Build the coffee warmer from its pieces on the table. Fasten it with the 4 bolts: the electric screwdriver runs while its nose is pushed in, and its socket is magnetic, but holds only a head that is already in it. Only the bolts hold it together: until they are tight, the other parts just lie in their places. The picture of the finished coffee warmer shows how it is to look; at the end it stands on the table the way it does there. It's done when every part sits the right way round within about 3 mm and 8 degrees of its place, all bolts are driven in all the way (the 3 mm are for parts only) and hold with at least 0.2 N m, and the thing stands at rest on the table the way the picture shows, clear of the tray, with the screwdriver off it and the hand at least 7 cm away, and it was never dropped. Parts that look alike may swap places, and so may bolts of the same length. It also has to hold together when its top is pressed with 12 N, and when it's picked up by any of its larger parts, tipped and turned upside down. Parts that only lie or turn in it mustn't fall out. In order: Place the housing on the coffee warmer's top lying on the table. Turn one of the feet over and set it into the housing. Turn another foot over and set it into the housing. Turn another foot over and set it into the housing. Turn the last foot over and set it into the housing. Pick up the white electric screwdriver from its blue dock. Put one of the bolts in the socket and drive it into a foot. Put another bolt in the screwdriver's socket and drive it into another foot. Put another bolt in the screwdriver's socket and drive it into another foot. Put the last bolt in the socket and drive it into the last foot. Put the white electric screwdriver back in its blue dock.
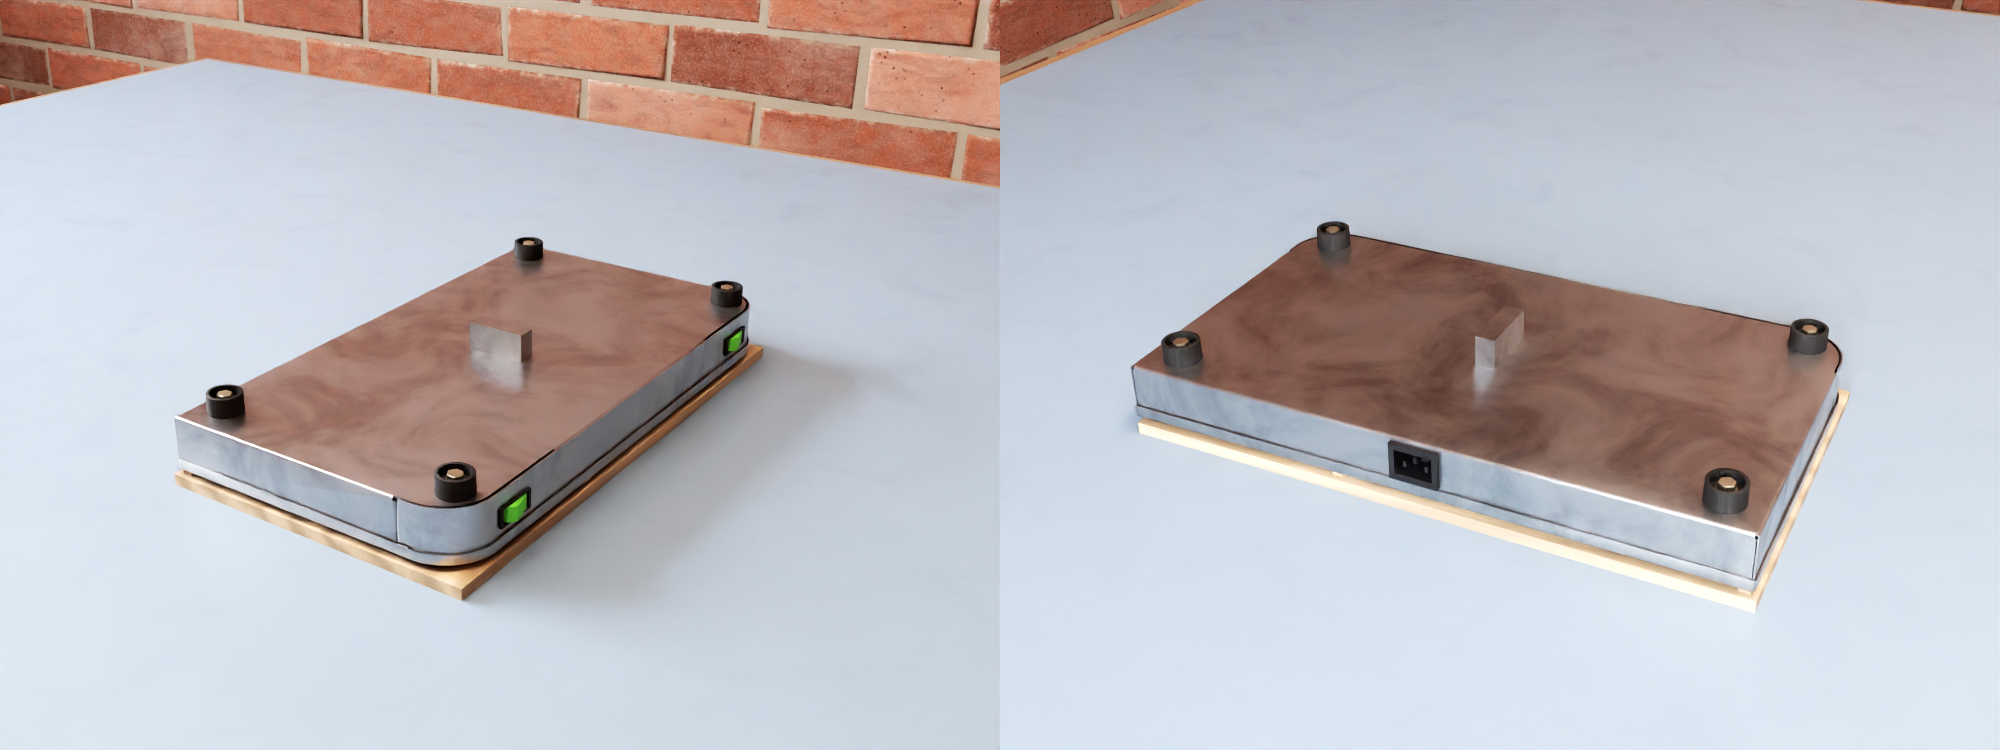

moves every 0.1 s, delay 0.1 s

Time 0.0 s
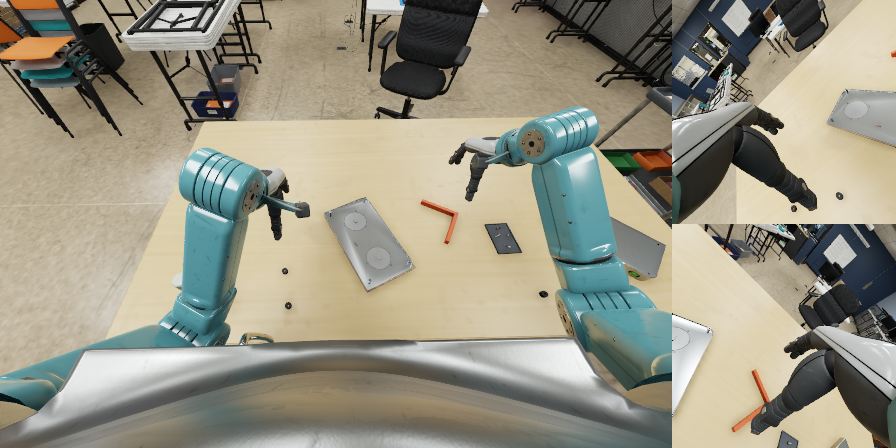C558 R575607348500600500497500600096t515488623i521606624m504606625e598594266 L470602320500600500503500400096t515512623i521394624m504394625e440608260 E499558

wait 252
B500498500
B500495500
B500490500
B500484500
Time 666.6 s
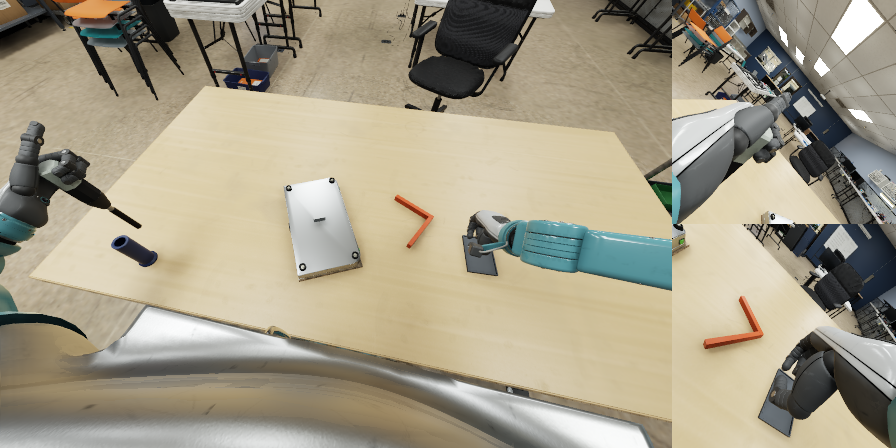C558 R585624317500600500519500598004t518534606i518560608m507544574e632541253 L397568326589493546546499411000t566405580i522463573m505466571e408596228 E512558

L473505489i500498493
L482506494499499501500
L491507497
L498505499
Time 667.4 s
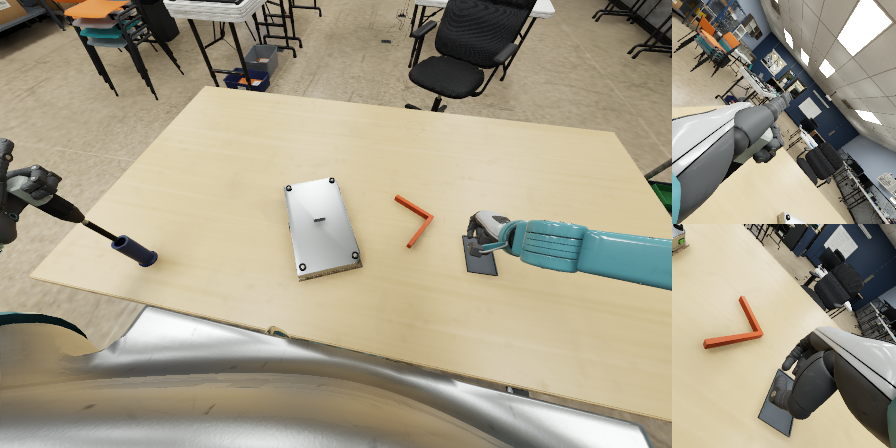C558 R585624317500600500519500598004t518534606i518560608m507544574e632541253 L386572321587495548548498412000t566405580i522464573m505466570e405594227 E512558

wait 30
L500500500
L499501500
L499503500
L499506500
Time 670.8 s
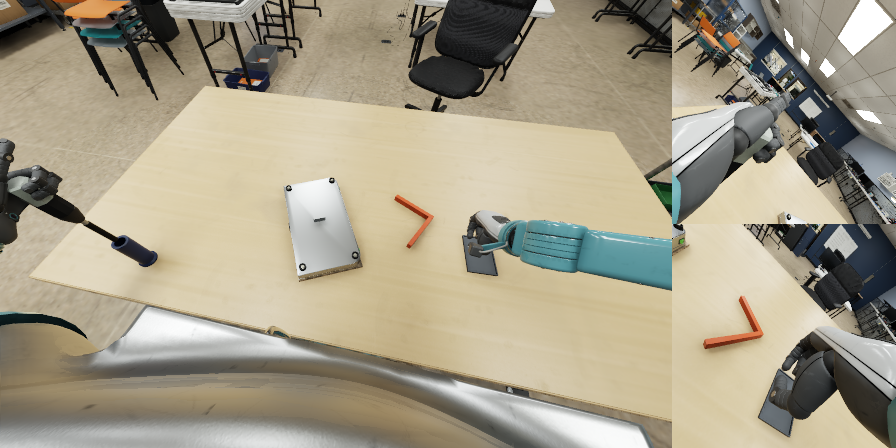C558 R585624317500600500519500598004t518534606i518560608m507544574e632541253 L386573321587495548548498412000t566405580i522464573m505466570e405594227 E512558

L498509500
L498513500
L499516500
L500520500
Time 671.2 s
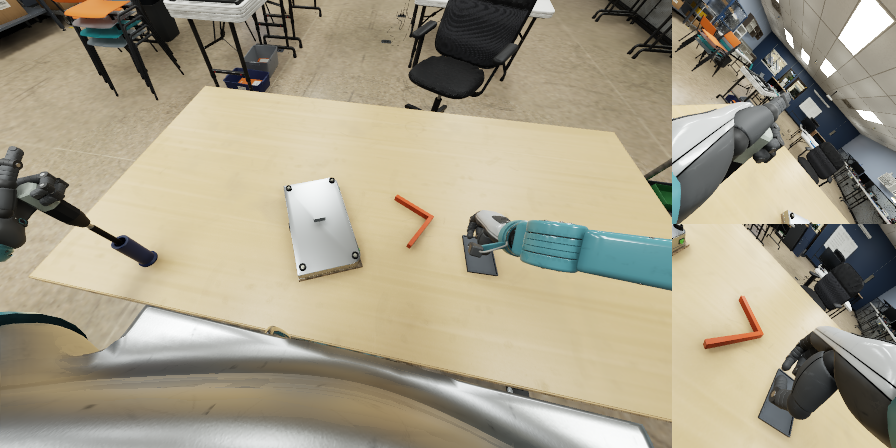C558 R585624317500600500519500598004t518534606i518560608m507544574e632541253 L385577321587495548548498412000t566405580i522464573m505466570e406595228 E512558

L501522500
L501524500
L500525500
L500523500
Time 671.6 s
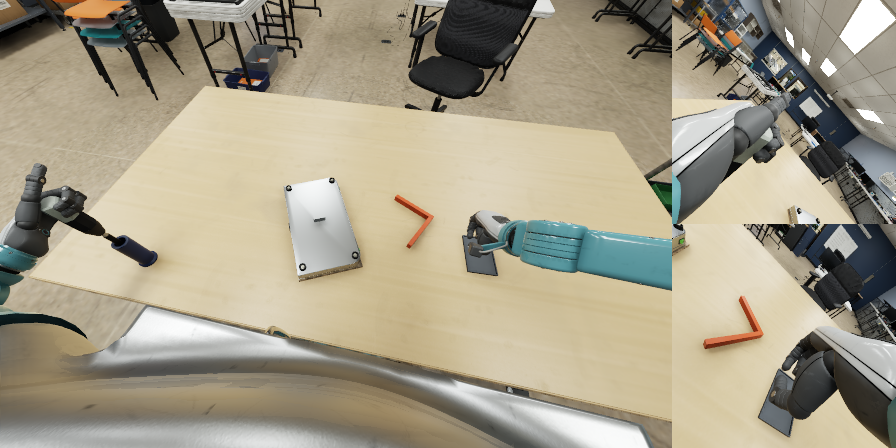C558 R585624317500600500519500598004t518534606i518560608m507544574e632541253 L385587321587495548548498412000t566405580i522464572m505466570e408597229 E512558

L500518500
L500512500
L500507500
hold
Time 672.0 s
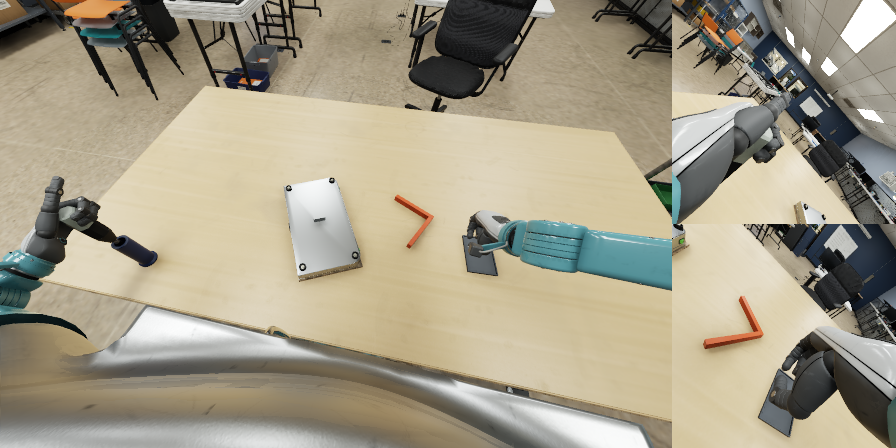C558 R585624317500600500519500598004t518534606i518560608m507544574e632541253 L385594321587495548548498412000t566405580i522464572m505466570e410598231 E512558

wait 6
L500500500
hold
L500501500
L500502500
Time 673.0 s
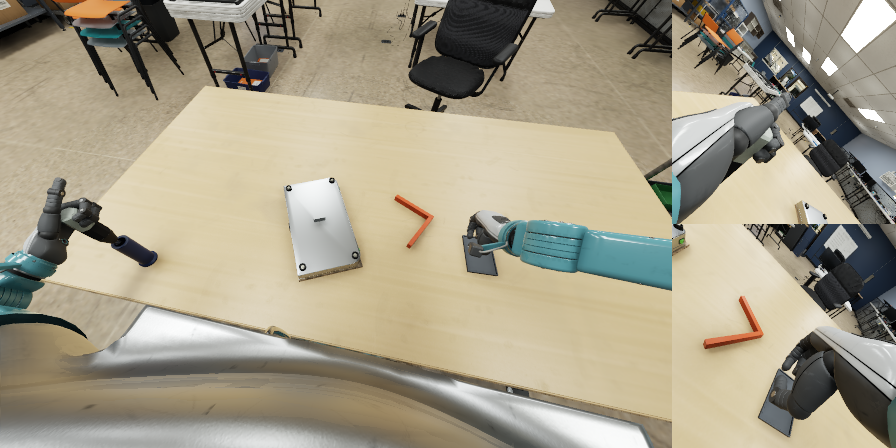C558 R585624317500600500519500598004t518534606i518560608m507544574e632541253 L385595321587495548548498412000t566405580i522464572m505466570e410598231 E512558

L500503500
L500504500
L501505500
L501505500
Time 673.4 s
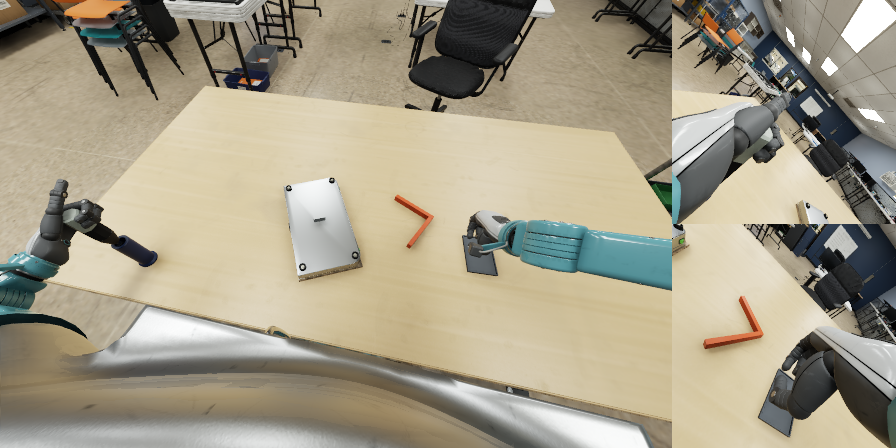C558 R585624317500600500519500598004t518534606i518560608m507544574e632541253 L385596321587495548548498412000t566405580i522464572m505466570e410598232 E512558

L501504500
L500504500
L500504500
L500505500
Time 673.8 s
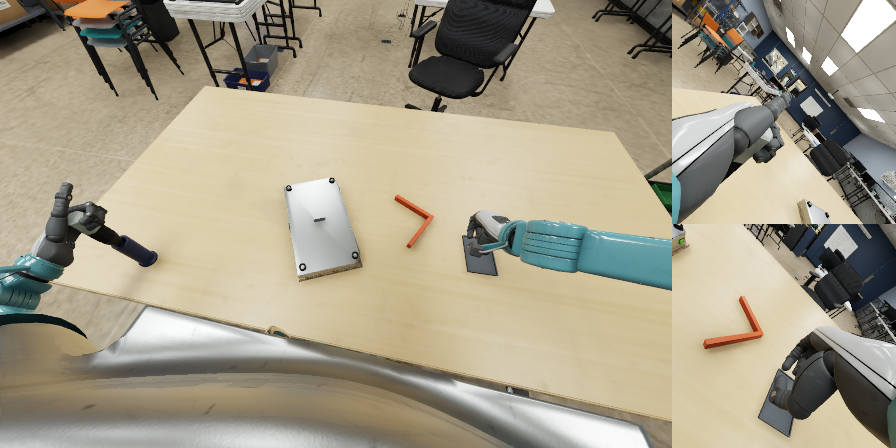C558 R585624317500600500519500598004t518534606i518560608m507544574e632541253 L385598321587495548548498412000t566405580i522464572m505466570e411599232 E512558

L500505500
L499505499
L499504499
L500499500
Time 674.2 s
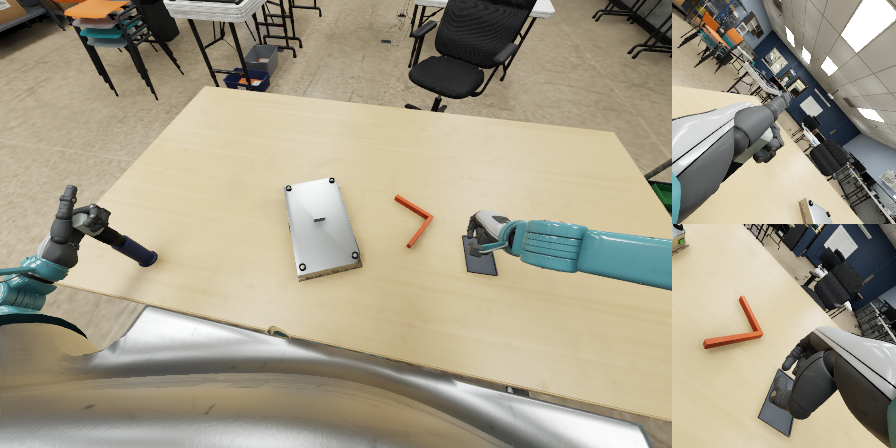C558 R585624317500600500519500598004t518534606i518560608m507544574e632541253 L385600322587495548548498412000t566405580i522464572m505466571e411599233 E512558

L499499500
L499499499
hold
hold
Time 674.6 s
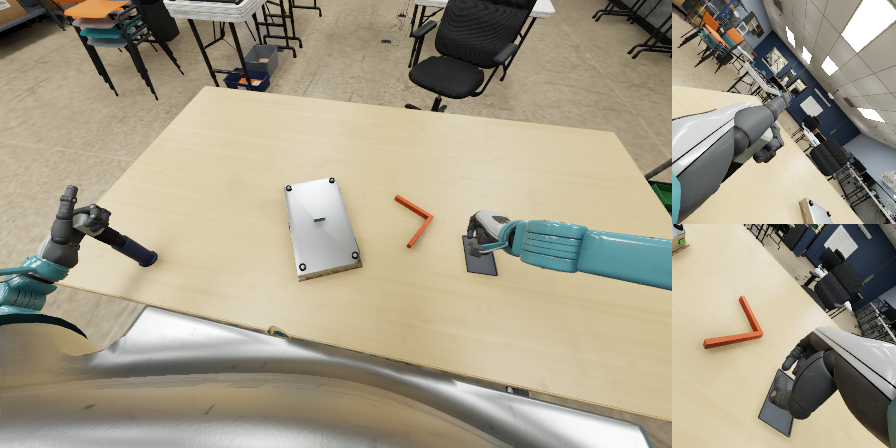C558 R585624317500600500519500598004t518534606i518560608m507544574e632541253 L385600322587495548548498412000t565405580i522464572m505466571e411599233 E512558

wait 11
L499500499i500499494m500497493
Li500495504m500495505
Li500480520m500478528
Li501464530m500457538
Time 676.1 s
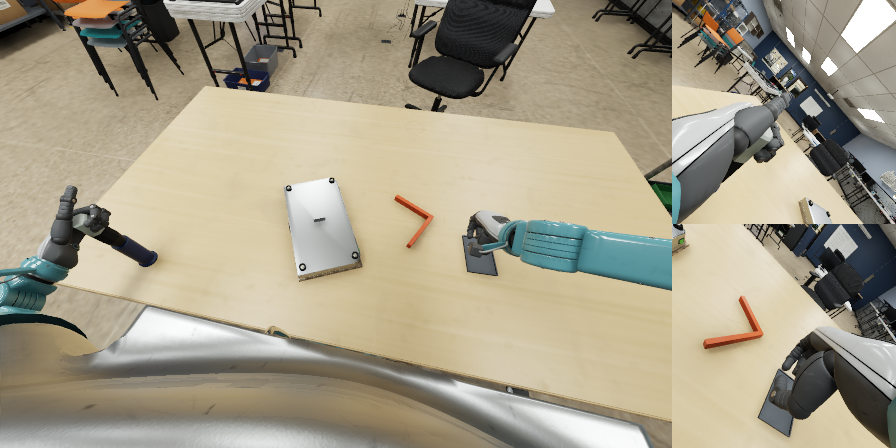C558 R585624317500600500519500598004t518534606i518560608m507544574e632541253 L385600321587495548548498412000t565405580i521462575m505464574e411599233 E512558

Li501459525m500456530
L500500500500500500500i501473513m500472515
Li501486504m500485504
hold
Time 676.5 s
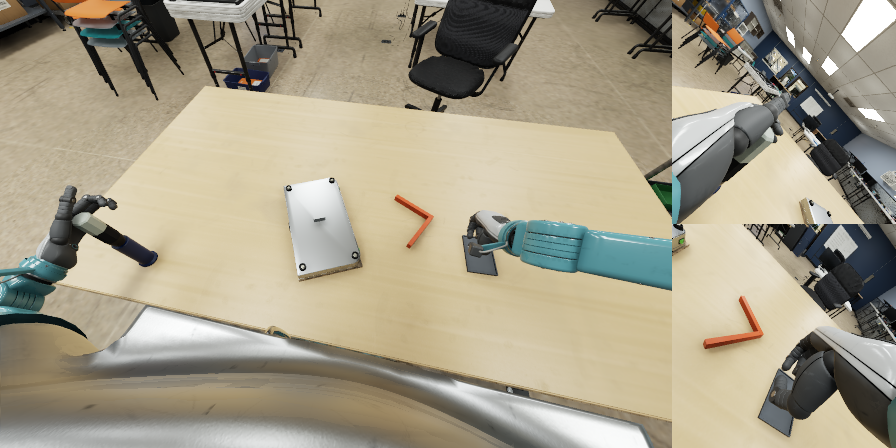C558 R585624317500600500519500598004t518534606i518560608m507544574e632541253 L385600321587495548548498412000t565405580i523422604m505420610e411599233 E512558

hold
Lm500499500
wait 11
L498501500
L495501499
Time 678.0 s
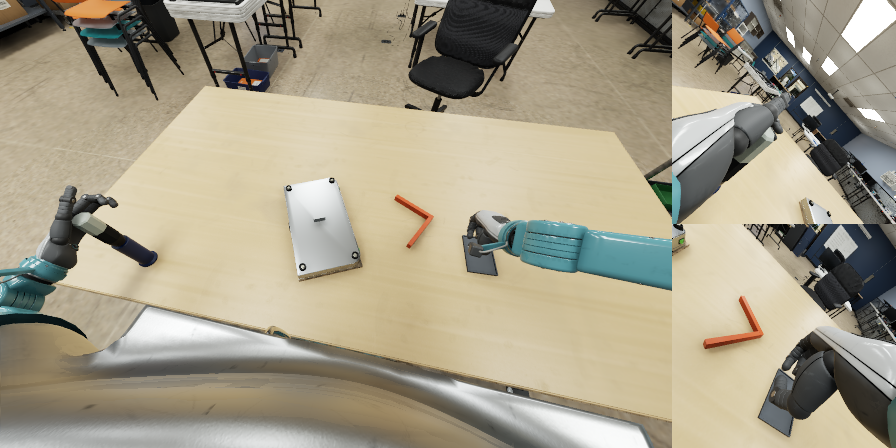C558 R585624317500600500519500598004t518534606i518560608m507544574e632541253 L385600321587495548548498412000t565405580i523419605m505416611e411599233 E512558

L493500497
L490499496
L487499494
L483500493
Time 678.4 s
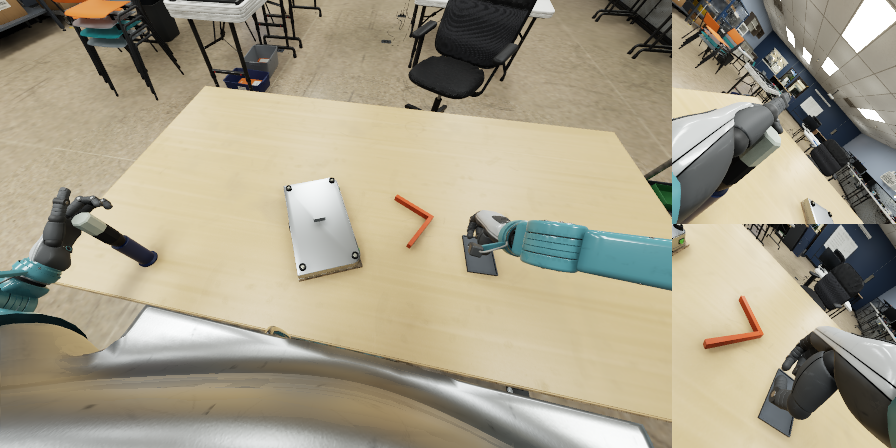C558 R585624317500600500519500598004t518534606i518560608m507544574e632541253 L382600320587495548548498412000t565405580i523419605m505416611e409598234 E512558

L480501491
L477500489
L475501486
L476501485
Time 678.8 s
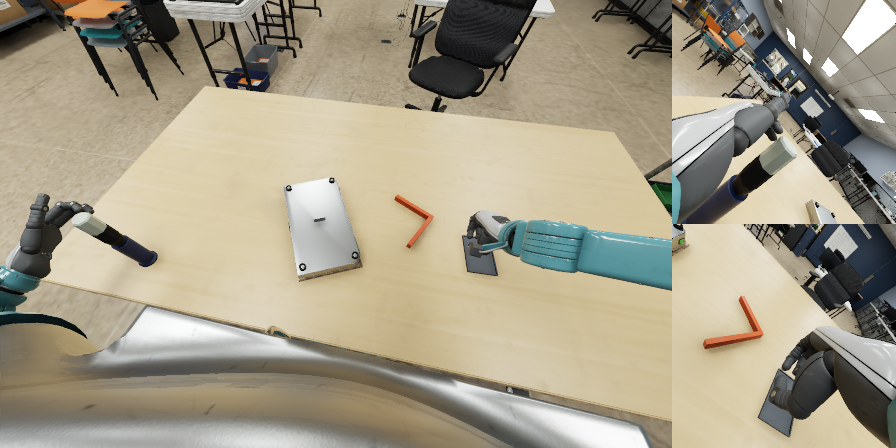C558 R585624317500600500519500598004t518534606i518560608m507544574e632541253 L373600316587495548548498412000t565405580i523419605m505416611e404595235 E512558

L478500487
L482499490
L488499493
L493500496
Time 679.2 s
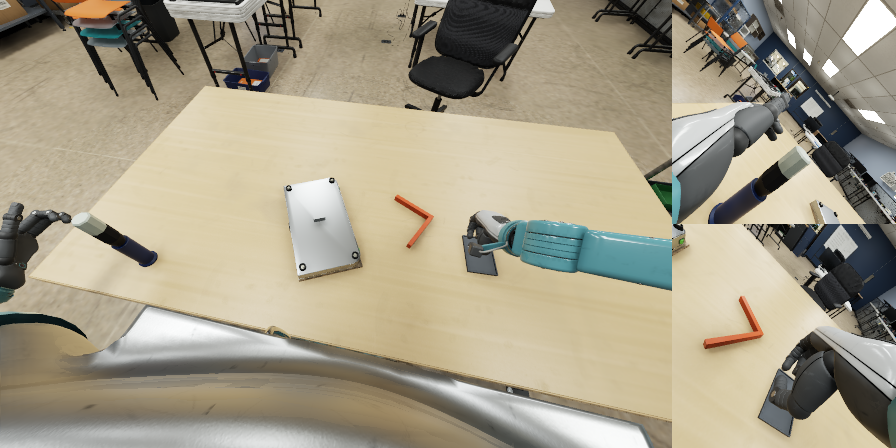C558 R585624317500600500519500598004t518534606i518560608m507544574e632541253 L364600311587495548548498413000t565405580i523419605m505416611e397591237 E512558

hold
L499500500
hold
hold
